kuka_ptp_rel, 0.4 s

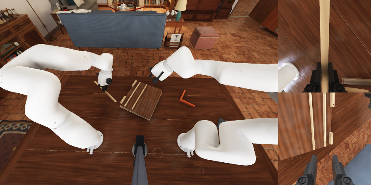R joints 72 -33 -40 143 -6 36 61, 421 -81 285, 22 48 -85, 36 77 53, 27. L joints 29 0 -17 129 -11 71 65, 416 295 150, -29 26 -92, 68 -63 -39, 10. Camera -87 2 799, 59 2 -81, 3 -100 0

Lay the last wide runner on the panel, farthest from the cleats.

R: PTP_REL {A1 2.07, A2 0.57, A3 -1.33, A4 -0.57, A5 -0.89, A6 -0.68, A7 1.04}
L: PTP_REL {A1 0.28, A2 11.10, A3 0.57, A4 -16.20, A5 14.20, A6 16.28, A7 22.21}
L: GRIP(0.0)
